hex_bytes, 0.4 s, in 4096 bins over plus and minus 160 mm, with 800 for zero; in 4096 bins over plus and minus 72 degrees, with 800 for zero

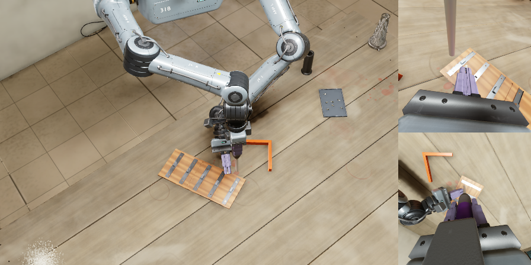R 35 1312 868, 1 100 0, 12 0 -99, 33. L 1 1504 891, 9 61 -79, -99 0 -11, 2. Base. Camera 1563, -6 81 58, 100 7 0

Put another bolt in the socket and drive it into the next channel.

800800800800800800FFF89A6AB81A8007EC800FF8800800800
